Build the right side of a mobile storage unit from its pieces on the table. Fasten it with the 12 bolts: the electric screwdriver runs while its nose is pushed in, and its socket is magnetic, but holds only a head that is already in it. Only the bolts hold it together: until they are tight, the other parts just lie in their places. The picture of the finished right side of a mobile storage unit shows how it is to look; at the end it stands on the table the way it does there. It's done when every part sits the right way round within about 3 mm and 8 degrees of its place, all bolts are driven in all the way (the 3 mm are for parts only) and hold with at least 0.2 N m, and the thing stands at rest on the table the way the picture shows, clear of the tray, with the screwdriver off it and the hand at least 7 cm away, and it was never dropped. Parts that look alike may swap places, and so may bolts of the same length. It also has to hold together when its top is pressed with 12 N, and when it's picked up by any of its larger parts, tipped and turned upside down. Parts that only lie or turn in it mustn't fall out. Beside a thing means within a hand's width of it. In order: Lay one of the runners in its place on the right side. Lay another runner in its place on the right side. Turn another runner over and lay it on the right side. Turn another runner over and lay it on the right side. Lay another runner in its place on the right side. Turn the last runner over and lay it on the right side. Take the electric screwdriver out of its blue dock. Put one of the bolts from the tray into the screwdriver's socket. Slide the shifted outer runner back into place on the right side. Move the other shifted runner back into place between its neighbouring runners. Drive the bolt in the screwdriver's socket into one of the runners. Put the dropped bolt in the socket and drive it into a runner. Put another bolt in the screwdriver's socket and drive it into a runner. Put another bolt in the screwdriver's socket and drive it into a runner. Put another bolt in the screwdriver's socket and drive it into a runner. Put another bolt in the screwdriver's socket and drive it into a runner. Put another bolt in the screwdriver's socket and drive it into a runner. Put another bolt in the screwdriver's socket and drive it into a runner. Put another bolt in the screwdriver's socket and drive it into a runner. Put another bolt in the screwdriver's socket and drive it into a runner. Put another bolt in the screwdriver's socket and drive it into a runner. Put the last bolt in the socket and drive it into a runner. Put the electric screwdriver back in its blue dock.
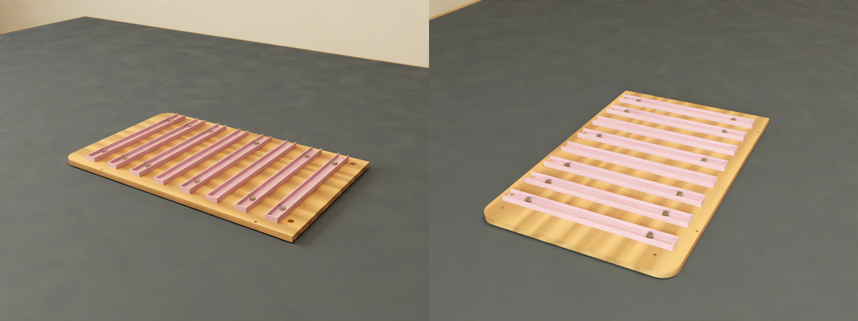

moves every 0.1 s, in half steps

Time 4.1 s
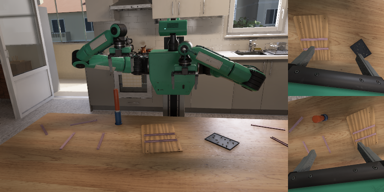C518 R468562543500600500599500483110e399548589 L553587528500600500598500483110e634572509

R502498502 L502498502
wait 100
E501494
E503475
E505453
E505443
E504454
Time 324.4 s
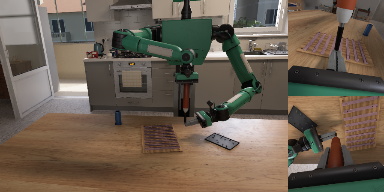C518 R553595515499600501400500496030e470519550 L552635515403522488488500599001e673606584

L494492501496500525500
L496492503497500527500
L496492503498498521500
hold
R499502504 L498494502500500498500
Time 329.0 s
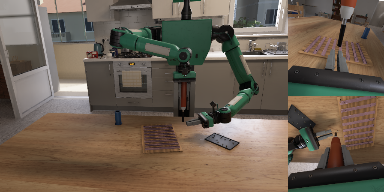C518 R550594517500600501400500496029e467517552 L555634515402514488488502599007e672609588

R423496548 L554502493464510456500
R406508557 L554502486456516445500
R401516562 L550506485455522441500
R402518564 L546504484455528439500
R406516563 L544504484457532439500
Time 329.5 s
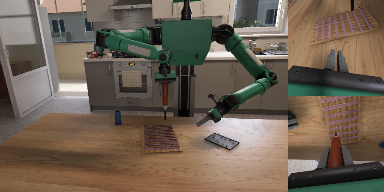C518 R524597532500600501400500496029e445518567 L569635511419558490519542589008e689590570

R408520563e424506578 L544504486461538440500
R409526563 L544506484465544441500
R416534555 L542506485469548440500
R427540545 L540508485472552442500
R449536531 L540506483476556445500
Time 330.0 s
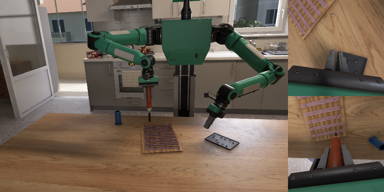C518 R503606546500600501400500496029e427521588 L580637507456589494573540555008e687577555

R471526519 L542506485482558446500
R490514510 L546506484487560448500
L546510484491564451500
R500496502 L550514483497568460500
L554520482499570470500
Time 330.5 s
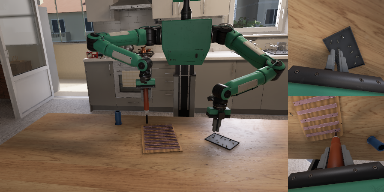C518 R500609547500600501400500496029e425523592 L592640501494600499600506499008e678567542

L560530481499570482500
L558538484499562492500
L543538488500538498500
L524534496
L506520501
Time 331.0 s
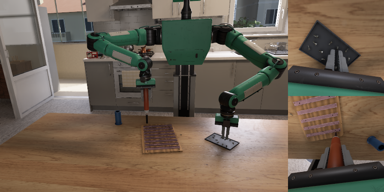C518 R500609547500600501400500496029e425523592 L603650498500600500593500464008e680565542

hold
hold
L500498502
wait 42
R502498498 L502504502
R503500491e506496489 L502510502500498500500
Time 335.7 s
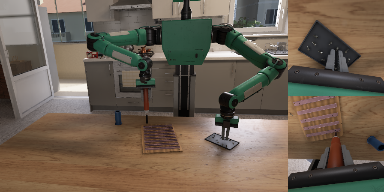C518 R500609547500600501400500496029e425523592 L603650498500600500593500464008e680566542

R502502489 L503512504e497514505
R502502489 L500510502
R501502496
R502500498 L500500500500500500492
R500504502
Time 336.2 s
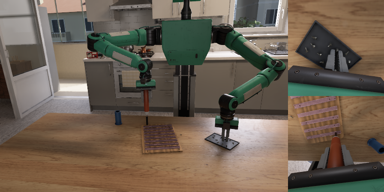C518 R500611545500600501400500496029e426524590 L603652498500600500594500465003e679568543

R500504502
R500504502
R500504502e503498495
R500506502
R500508502
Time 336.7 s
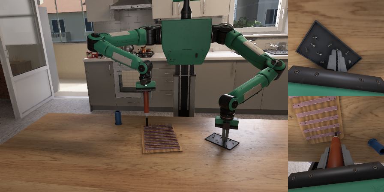C518 R500613545500600501400500496029e426524590 L603652498500600500594500465002e679567543

L502500502
hold
hold
hold
hold
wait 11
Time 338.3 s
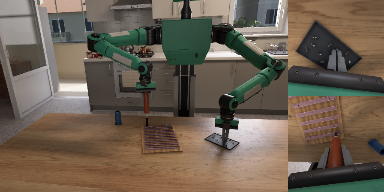C518 R500613545500600501400500496029e426524590 L603652498500600500594500465002e679567543

hold
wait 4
R500502502 L502496502500498500500
R502508502 L502482502500496500500
R502512502 L502464502498488500500
R500510502 L496446503498466500500
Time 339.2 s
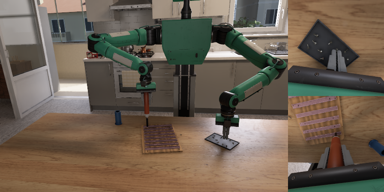C518 R501614544500600501400500496029e427525589 L603648498500600499596500472002e680566543

L487436508500446502500
L472440515502432510500
L463454523501426520500
L460470525506426532500
R500502502 L457478524507430539500
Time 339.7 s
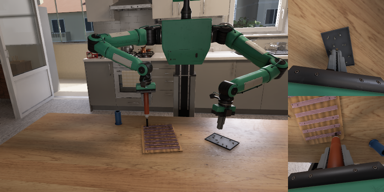C518 R500615545500600501400500496029e427525589 L595636503483599498593516534002e685566546

R500504502 L455484524510432543500
L455488524514434544500
L456494526518438548500
L456498526523442551500
R498504502 L454500524527444552500
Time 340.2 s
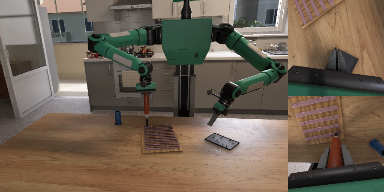C518 R501615545500600501400500496029e427525589 L583634509447584494547536581002e692575558

L451498523532448553500
L447498523536452555500
L443500522538456556500
L437498523541462558500
L430498520539470560500
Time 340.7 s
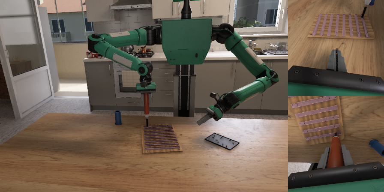C518 R500615545500600501400500496029e427525589 L568634514415551490496513599002e691588572

L421498514529482560500
R498506502 L422500508516490554500
L438500503505494538500
L460500501499498518500
L480500500499500506500
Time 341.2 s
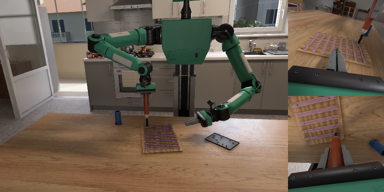C518 R500615545500600501400500496029e427526589 L552634515403521488488500599002e674606584

hold
hold
hold
hold
R498506502 L500498502
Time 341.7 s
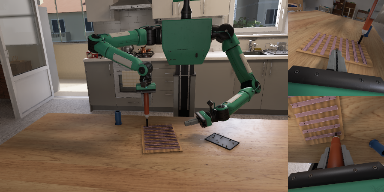C518 R500615545500600501400500496029e427526589 L552634515403521488488500599002e673606584

hold
hold
hold
hold
hold
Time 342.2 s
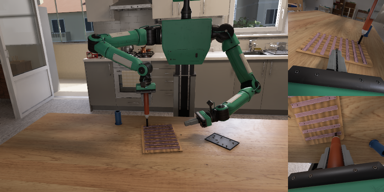C518 R500615545500600501400500496029e427526589 L552634515403521488488500599002e673606584

hold
hold
hold
R500506502
R500504502
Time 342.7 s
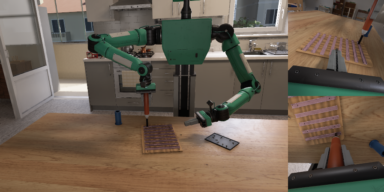C518 R500615545500600501400500496029e427526589 L552634515403521488488500599002e673606584

hold
hold
hold
hold
hold
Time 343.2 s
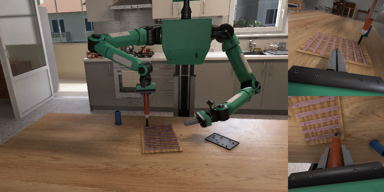C518 R500615544500600501400500496029e427526589 L552634515403521488488500599002e673606584

hold
hold
hold
hold
hold
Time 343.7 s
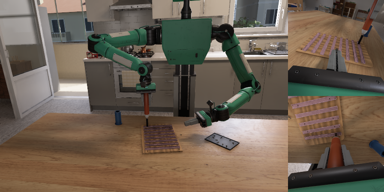C518 R500615544500600500400500496029e427526589 L552634515403521488488500599002e673606584

R499502504
R499498504
R501494504
R501494504
R501500504
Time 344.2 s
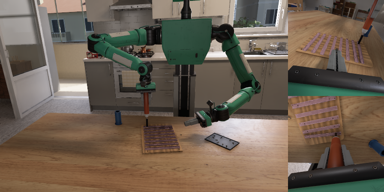C518 R500614545500600501400500496029e426525589 L552634515403521488488500599002e673606584

R503506504
R503510504
hold
hold
hold
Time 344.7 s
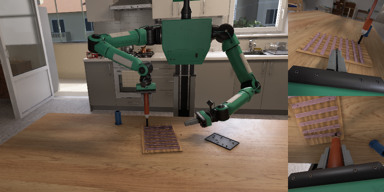C518 R501615545500600500400500496029e427526589 L552634515403521488488500599002e673606584

hold
hold
hold
hold
hold
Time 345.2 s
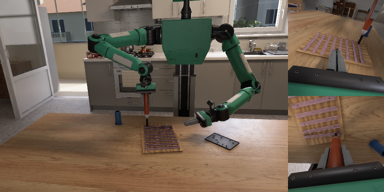C518 R501615545500600500400500496029e427526589 L552634515403521488488500599002e673606584

hold
hold
hold
hold
hold
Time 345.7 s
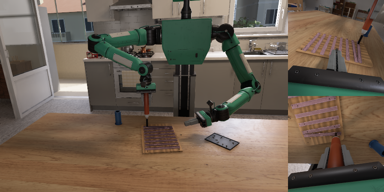C518 R500615544500600500400500496029e427526589 L552634515403521488488500599002e673606584

hold
hold
hold
hold
hold
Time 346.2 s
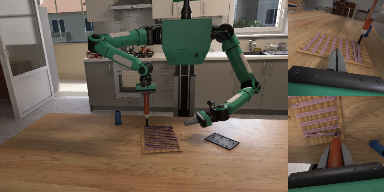C518 R500615544499600500400499496029e427526589 L552634515403521488488500599002e673606584

hold
hold
hold
R501502504
R501496504
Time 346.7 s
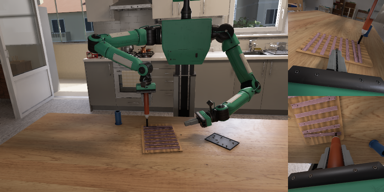C518 R500615545500600501400500496029e427526589 L552634515403521488488500599002e673606584

hold
R500498502
R500504502
R500510502
R501512504
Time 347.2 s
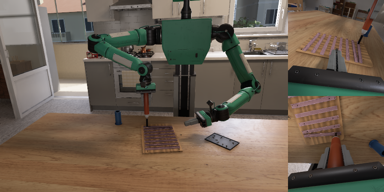C518 R500615544500600501400500496029e427526589 L552634515403521488488500599002e673606584

hold
hold
hold
hold
hold
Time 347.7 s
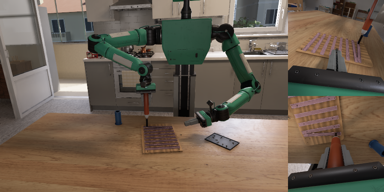C518 R500615544500600500400500496029e427526589 L552634515403521488488500599002e673606584

hold
hold
hold
hold
hold
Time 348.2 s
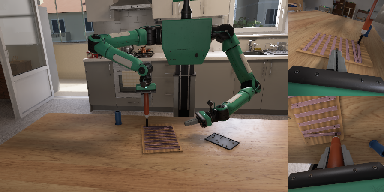C518 R500615545500600501400500496029e427526589 L552634515403521488488500599002e673606584

hold
hold
hold
hold
R500508502
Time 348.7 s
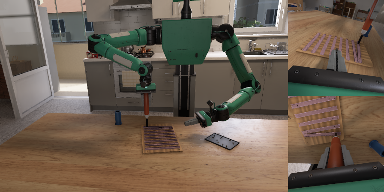C518 R500615544500600500400500496029e427526589 L552634515403521488488500599002e673606584

R500506502
R503508504
R501506504
hold
hold
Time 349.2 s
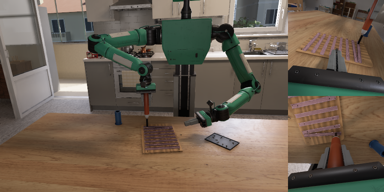C518 R500615544500600500400500496029e427526589 L552634515403521488488500599002e673606584

hold
hold
hold
hold
hold
